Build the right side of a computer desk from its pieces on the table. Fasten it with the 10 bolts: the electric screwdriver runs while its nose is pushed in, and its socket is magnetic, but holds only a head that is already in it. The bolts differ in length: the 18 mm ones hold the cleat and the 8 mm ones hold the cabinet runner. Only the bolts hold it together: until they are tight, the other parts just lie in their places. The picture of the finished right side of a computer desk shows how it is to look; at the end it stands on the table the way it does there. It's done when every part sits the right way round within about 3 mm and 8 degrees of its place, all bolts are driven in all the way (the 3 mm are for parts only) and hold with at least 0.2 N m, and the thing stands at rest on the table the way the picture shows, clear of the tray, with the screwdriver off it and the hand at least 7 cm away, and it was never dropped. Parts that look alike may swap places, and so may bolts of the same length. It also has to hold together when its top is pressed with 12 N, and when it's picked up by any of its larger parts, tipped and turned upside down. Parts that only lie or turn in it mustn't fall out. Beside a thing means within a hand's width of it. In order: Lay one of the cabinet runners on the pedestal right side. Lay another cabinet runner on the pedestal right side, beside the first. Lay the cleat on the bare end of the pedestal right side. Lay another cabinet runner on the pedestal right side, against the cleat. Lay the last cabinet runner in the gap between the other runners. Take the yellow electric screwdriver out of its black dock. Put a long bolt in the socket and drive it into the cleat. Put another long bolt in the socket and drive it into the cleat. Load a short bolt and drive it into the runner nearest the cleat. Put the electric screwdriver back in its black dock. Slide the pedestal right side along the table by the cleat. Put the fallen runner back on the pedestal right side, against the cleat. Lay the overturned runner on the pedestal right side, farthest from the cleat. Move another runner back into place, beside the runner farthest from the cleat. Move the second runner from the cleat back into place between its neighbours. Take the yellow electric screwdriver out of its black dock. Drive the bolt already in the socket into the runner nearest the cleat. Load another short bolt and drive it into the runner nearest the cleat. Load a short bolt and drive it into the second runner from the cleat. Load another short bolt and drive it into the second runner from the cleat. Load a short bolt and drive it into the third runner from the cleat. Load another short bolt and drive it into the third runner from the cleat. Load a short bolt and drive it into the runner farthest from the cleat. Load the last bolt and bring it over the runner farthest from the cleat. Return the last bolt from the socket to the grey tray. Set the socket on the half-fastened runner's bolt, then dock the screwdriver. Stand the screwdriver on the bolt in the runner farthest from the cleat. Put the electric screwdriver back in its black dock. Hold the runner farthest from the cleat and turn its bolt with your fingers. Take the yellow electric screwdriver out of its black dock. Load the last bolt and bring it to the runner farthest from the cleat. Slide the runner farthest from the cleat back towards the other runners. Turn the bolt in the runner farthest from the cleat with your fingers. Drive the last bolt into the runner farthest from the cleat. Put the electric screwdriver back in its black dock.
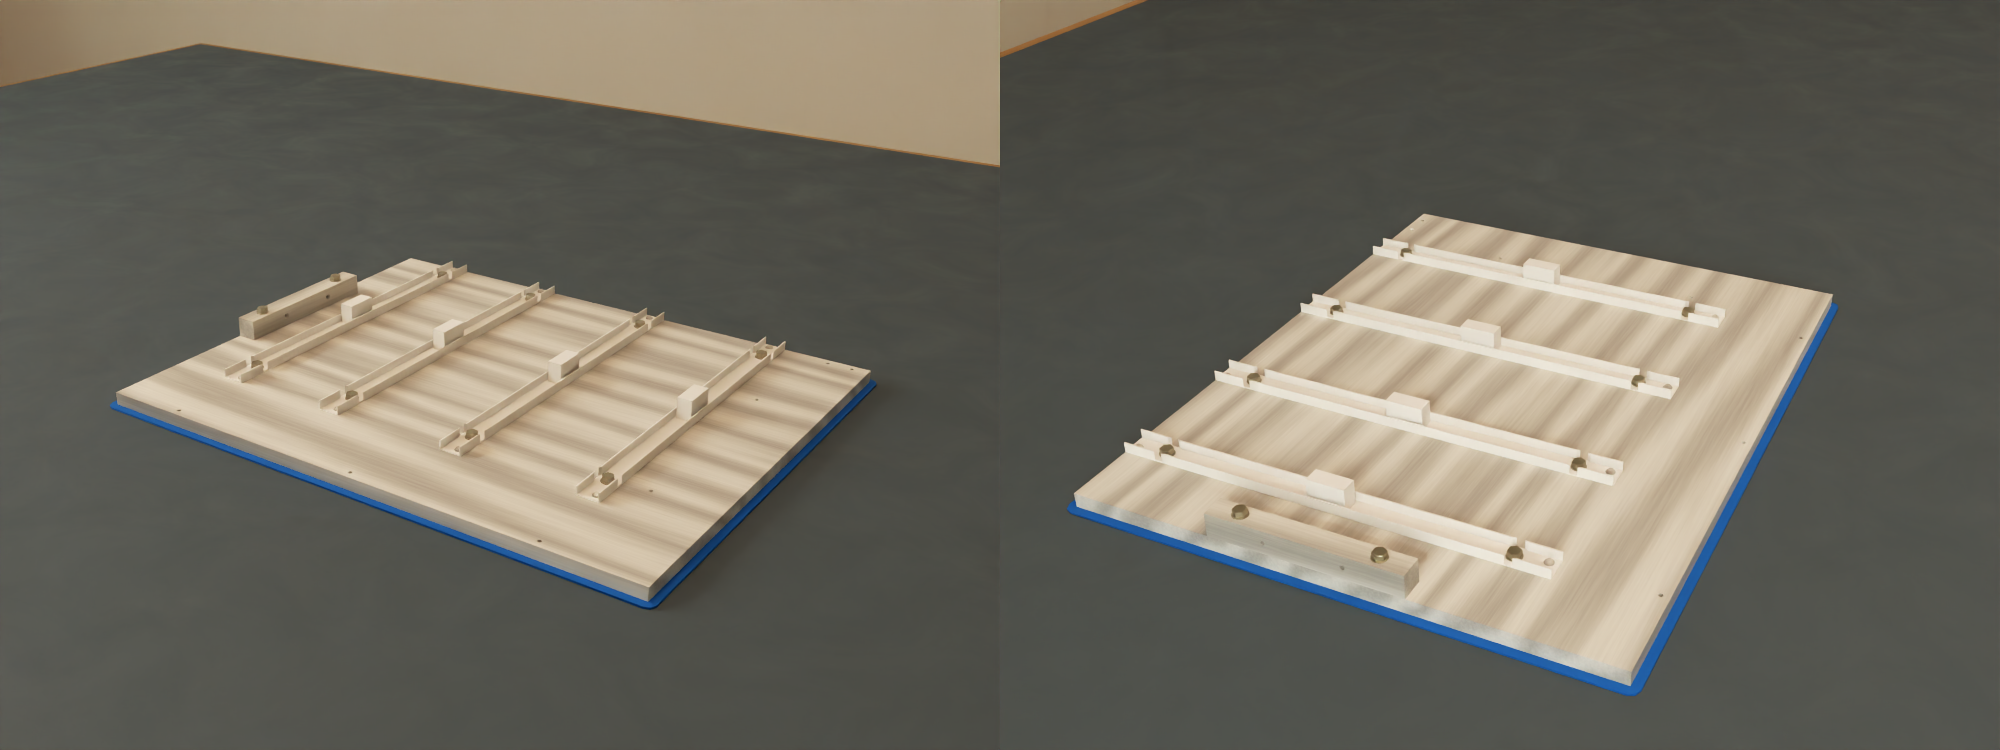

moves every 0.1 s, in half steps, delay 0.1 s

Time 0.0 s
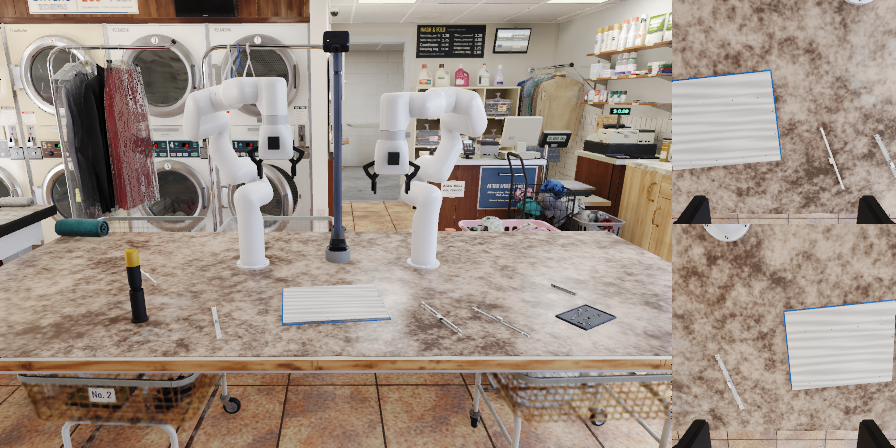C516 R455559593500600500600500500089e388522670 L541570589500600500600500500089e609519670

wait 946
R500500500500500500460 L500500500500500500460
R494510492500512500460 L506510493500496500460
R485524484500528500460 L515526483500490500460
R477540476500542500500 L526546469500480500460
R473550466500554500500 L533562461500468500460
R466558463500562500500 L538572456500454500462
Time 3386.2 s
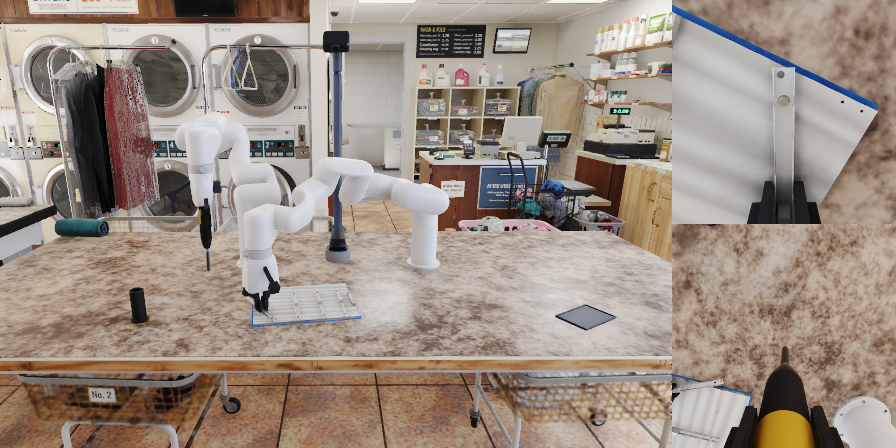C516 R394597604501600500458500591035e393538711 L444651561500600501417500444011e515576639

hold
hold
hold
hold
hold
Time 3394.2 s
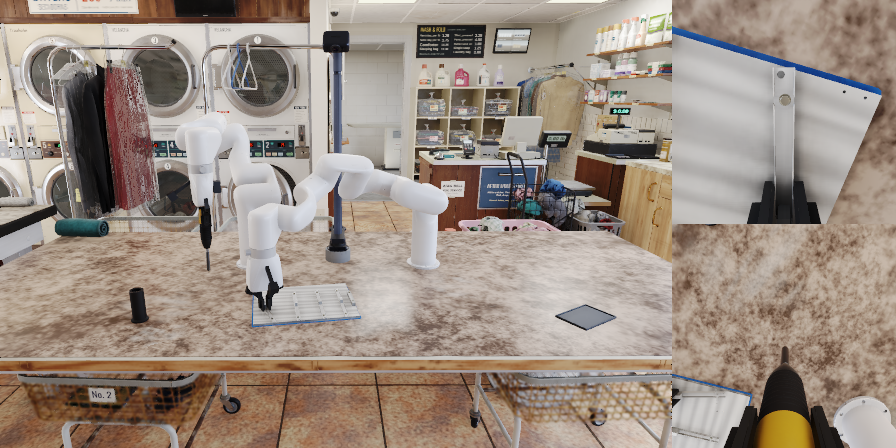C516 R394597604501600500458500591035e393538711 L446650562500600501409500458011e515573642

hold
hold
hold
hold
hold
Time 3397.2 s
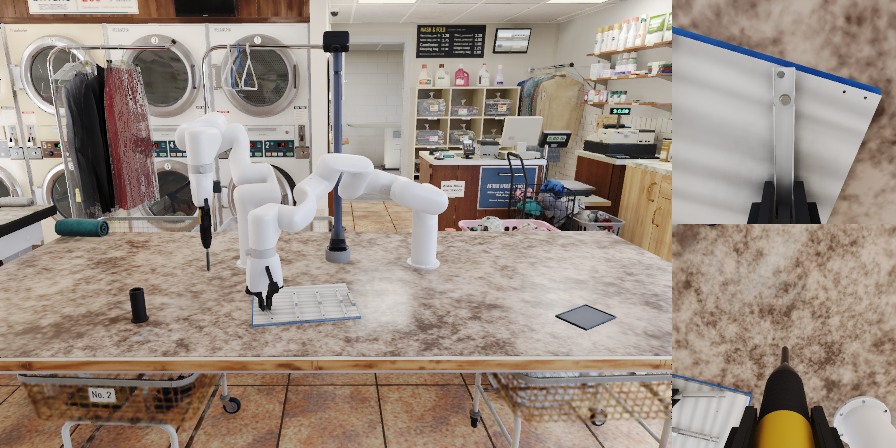C516 R394597604501600500458500591035e393538711 L446650562500600501409500458011e515573642

L504498501500506500500
L506498501500510500500
L505498503500512500500
L505498503498512500500
L505498503498510500500
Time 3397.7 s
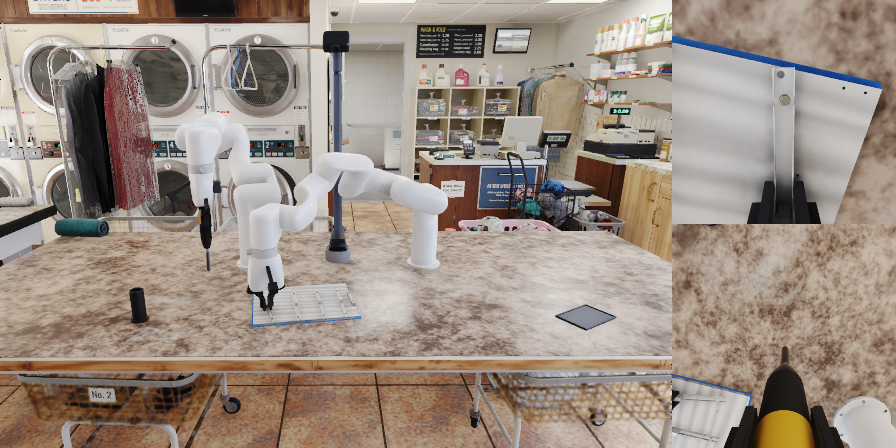C516 R394597604501600500458500591035e393538711 L447650563500600501406500465011e515572643

L506496501500510500500
L506496500500510500500
hold
hold
hold
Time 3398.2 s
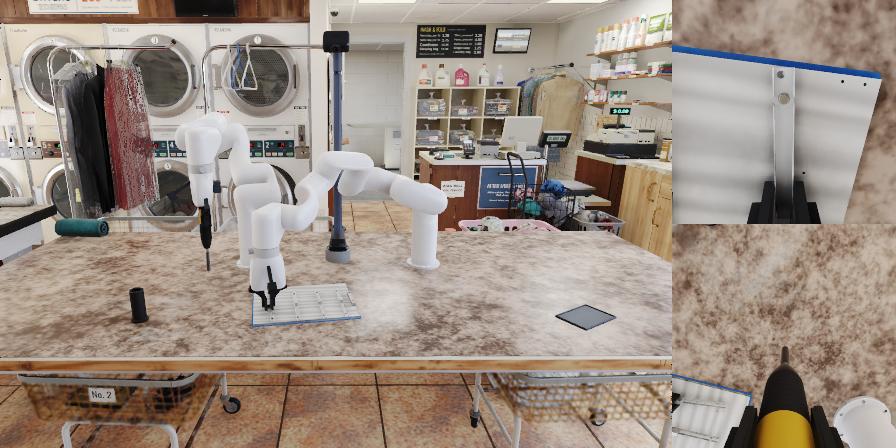C516 R394597604501600500458500591035e393538711 L448650563499600501404500472011e514570645

hold
hold
L500498500
hold
hold
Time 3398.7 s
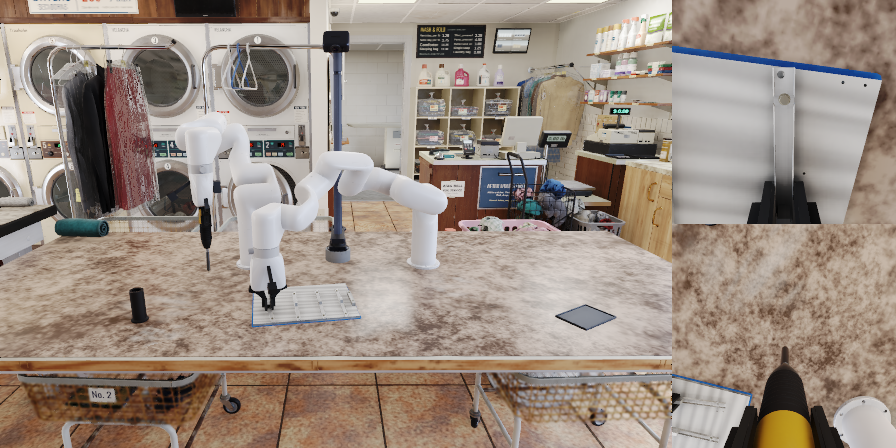C516 R394597604501600500458500591035e393538711 L449650563500600501404500472011e514570645

hold
hold
hold
hold
hold
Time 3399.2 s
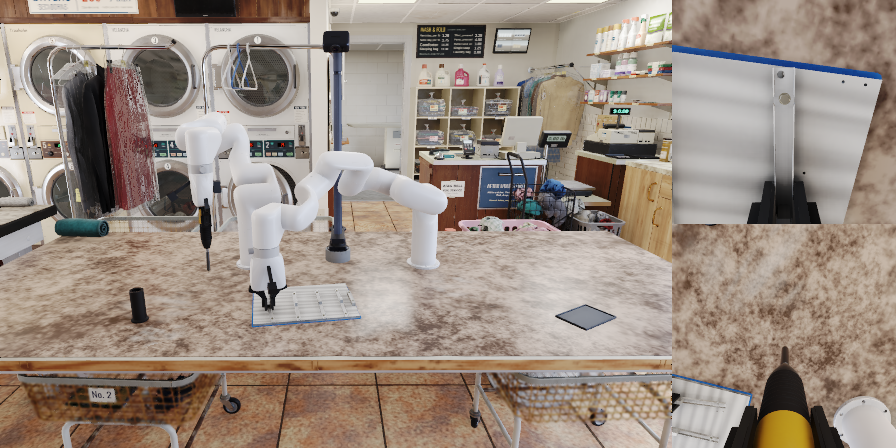C516 R394597604501600500458500591035e393538711 L448650563500600501404500472011e514570645

hold
hold
hold
hold
hold
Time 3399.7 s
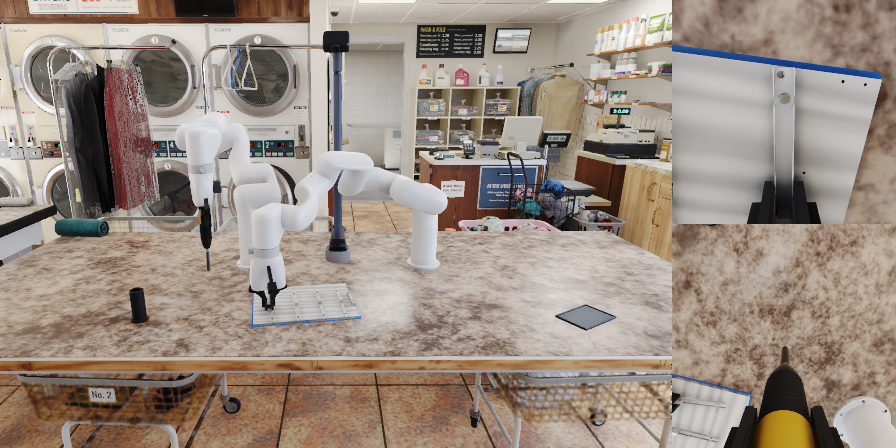C516 R394597604501600500458500591035e393538711 L448650563500600501404500472011e514570645

hold
hold
hold
hold
hold
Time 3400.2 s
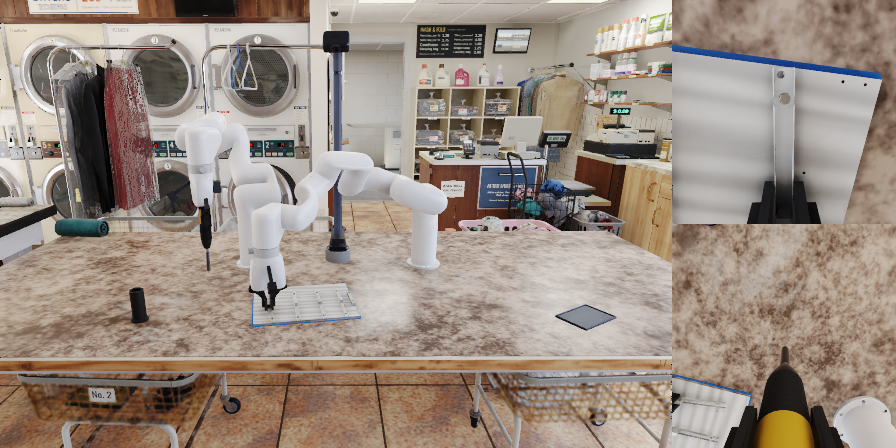C516 R394597604501600500458500591035e393538711 L448650563500600501404500472011e514570645

hold
hold
hold
hold
hold
